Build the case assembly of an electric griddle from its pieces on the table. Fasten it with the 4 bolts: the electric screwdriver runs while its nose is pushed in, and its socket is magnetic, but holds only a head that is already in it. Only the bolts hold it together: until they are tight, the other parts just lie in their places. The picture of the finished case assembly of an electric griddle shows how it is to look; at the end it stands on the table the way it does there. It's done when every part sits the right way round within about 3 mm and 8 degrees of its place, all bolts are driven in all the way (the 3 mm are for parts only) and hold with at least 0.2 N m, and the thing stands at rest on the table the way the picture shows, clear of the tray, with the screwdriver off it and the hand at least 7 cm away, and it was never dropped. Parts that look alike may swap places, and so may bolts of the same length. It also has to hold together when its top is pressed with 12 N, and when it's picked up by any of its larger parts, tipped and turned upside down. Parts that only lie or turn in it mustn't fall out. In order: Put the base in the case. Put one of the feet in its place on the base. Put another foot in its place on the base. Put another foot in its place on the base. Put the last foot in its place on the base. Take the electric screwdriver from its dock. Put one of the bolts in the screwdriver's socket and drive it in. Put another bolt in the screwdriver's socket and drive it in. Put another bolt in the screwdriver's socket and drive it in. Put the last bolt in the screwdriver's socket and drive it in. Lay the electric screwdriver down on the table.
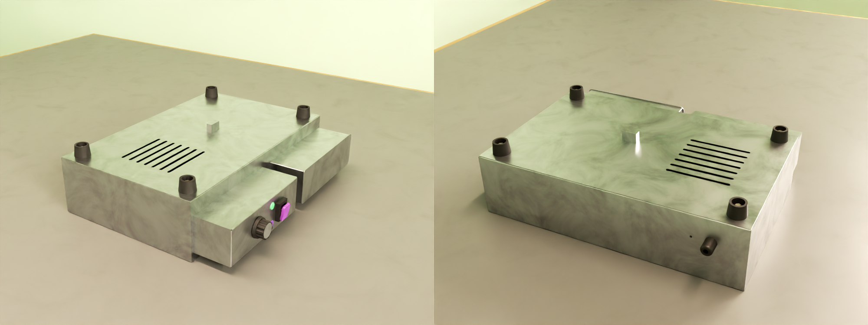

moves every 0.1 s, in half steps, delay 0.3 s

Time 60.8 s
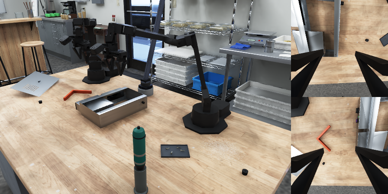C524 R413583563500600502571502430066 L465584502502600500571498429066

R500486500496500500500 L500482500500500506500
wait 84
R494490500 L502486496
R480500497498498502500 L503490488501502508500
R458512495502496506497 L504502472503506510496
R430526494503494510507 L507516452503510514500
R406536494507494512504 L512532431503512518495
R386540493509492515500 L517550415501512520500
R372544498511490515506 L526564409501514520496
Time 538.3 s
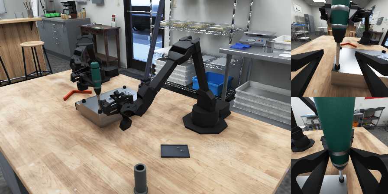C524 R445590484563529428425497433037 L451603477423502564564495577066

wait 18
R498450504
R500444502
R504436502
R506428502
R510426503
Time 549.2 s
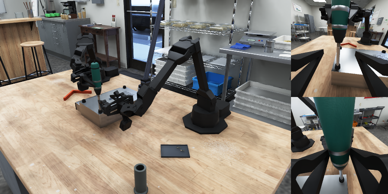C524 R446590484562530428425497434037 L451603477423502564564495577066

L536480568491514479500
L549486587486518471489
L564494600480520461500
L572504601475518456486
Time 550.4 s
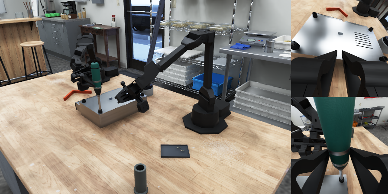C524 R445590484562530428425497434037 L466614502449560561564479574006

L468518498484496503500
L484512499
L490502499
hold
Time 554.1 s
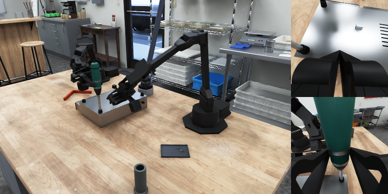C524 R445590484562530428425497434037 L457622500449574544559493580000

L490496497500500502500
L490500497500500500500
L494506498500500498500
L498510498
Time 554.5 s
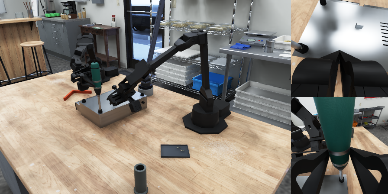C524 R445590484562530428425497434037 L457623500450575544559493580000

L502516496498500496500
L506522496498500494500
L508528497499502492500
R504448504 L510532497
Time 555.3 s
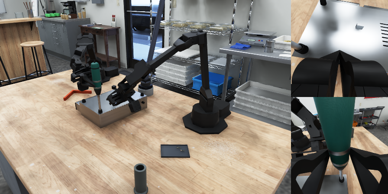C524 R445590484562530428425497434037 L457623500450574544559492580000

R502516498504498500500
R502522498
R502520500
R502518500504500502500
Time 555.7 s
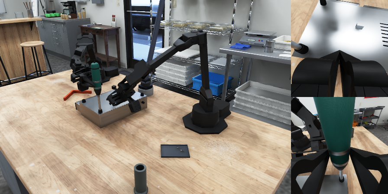C524 R445591484562530428425497434037 L457623500450574544559492580000

R504518502
R504518502
hold
R504520504
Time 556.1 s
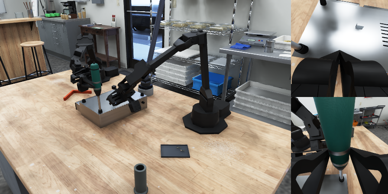C524 R445591484562530428425498434037 L457623500450574544559492580000

R504520502
hold
hold
R504514502502498502500
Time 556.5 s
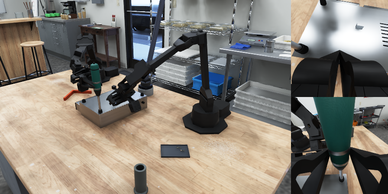C524 R445591484562531428425498434037 L457623500450574544559492580000

R502496504498498502500
R502478506496498502500
R499458508492500499500
R499440508490500499500
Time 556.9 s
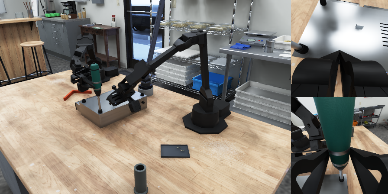C524 R445592484562531428425498434037 L457623500450574544559492580000

R497424508486500499500
R498414506486500497500
R498414506
hold
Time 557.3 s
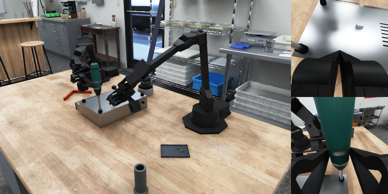C524 R445591484563530428425498434037 L457623500450574544559492580000

R498414506484502497500
hold
hold
hold
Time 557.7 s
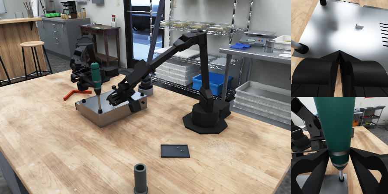C524 R445591484563530428425497434037 L457623500450574545559492580000

hold
hold
hold
hold
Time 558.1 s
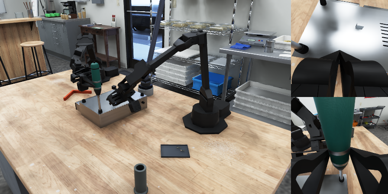C524 R445591484563530428425497434037 L457623500450574545559492580000

hold
hold
hold
hold
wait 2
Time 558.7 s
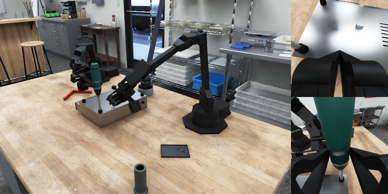C524 R445591484562530428425497434037 L457623500450574545559492580000

hold
hold
hold
hold
hold
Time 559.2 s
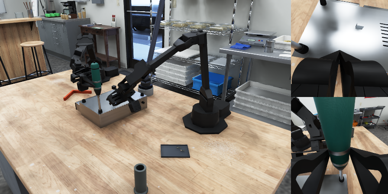C524 R445591484562530428425497434037 L457623500450574545559492580000

hold
hold
hold
hold
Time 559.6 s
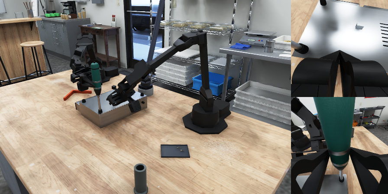C524 R445591484562530428425497434037 L457623500450574545559492580000

hold
hold
hold
hold
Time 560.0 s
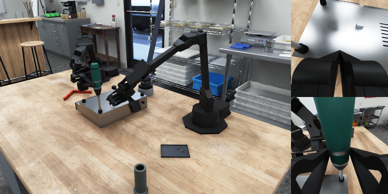C524 R445591484562530428425497434037 L457623500450574545559492580000

hold
hold
hold
hold
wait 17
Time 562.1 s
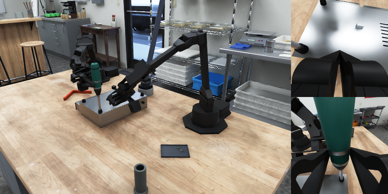C524 R445591484562530428425497434037 L457623500450574545559492580000

hold
hold
hold
hold
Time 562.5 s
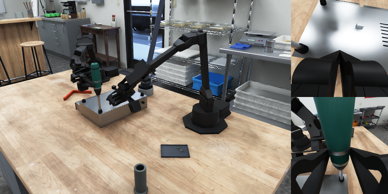C524 R445591484562530428425497434037 L457623500450574545559492580000

hold
hold
hold
hold
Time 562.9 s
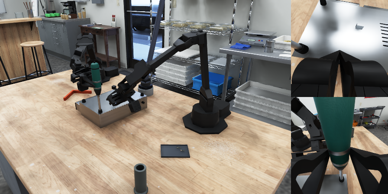C524 R445591484562530428425497434037 L457623500450574545559492580000

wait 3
R498426504488500497500
R500444504490500497500
R500462502494500498500
R498482502496500500500
R498500500500500500500
R498518496502500500500
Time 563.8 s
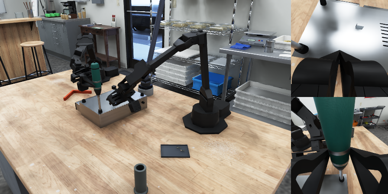C524 R445591485563531428425497434037 L457623500450574545559492580000

R498524496504500500500
hold
hold
R500516500
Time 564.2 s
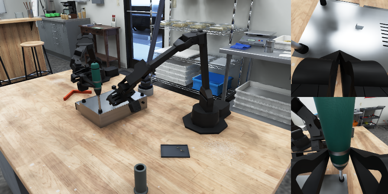C524 R445591484563531428425497434037 L457623500450574545559492580000

hold
hold
hold
hold
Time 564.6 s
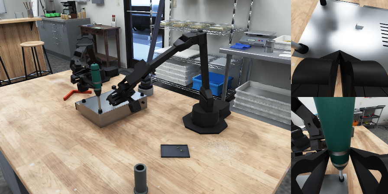C524 R445592484563531428425498434037 L457623500450574545559492580000

R502514502
hold
hold
R502516502
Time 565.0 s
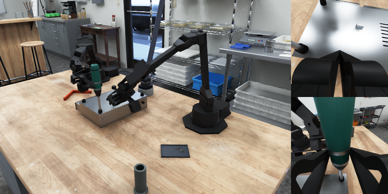C524 R445592484563531428425498434037 L457623500450574545559492580000

hold
hold
hold
hold
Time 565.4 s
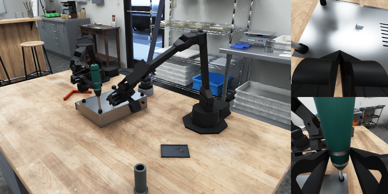C524 R445592484563530428425498434037 L457623500450574545559492580000

hold
hold
R502516502
hold
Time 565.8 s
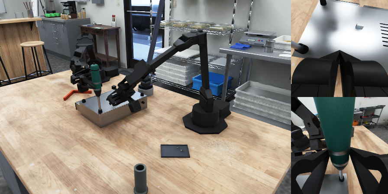C524 R445592484563530428425498434037 L457623500450574545559492580000

hold
hold
hold
hold
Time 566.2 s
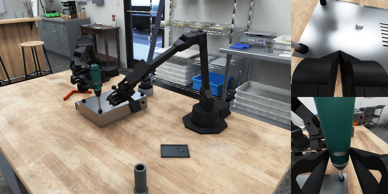C524 R445592484563530428425498434037 L457623500450574545559492580000

hold
R504516502
hold
R504516502504498504500
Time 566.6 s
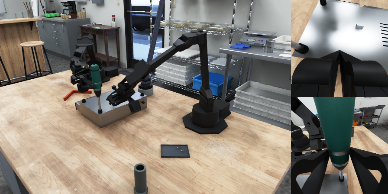C524 R445592484563530428425498434037 L457623500450574545559492580000

R504516502
hold
hold
R502516502
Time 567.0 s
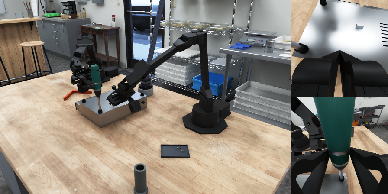C524 R445593484562531428425498434037 L457623500450574545559492580000

hold
R500516502
hold
hold
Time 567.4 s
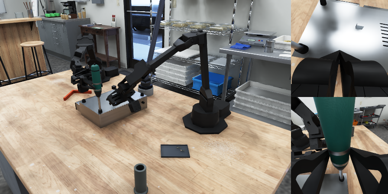C524 R445593484562531428425498434037 L457623500450574545559492580000

hold
hold
hold
hold
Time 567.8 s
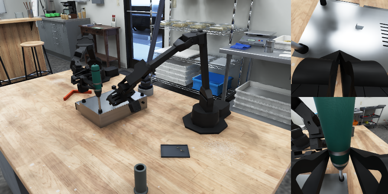C524 R445593484562531428425497434037 L457623500450574545559492580000

hold
hold
hold
hold
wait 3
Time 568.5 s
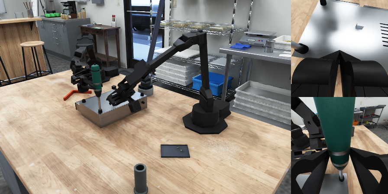C524 R445593484563531428425497434037 L457623500450574545559492580000

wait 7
R498518502
R498522502
R498526502506500500500
R498530502
R500534502508498503500
R500538504
R500542504
R500546504508498505500
R500548504510498505500
hold
hold
hold
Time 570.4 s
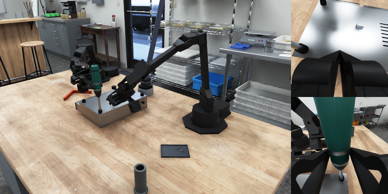C524 R445593484563531428425498434037 L457623500450574545559491580000

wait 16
R502540504508498505500
R500524504504498504500
R502506504502498502500
R502486506498500502500
R502468506494500502500
R502450506492500499500
R502434504488500499500
R502416504486500499500
R502408504484500497500
R502408504
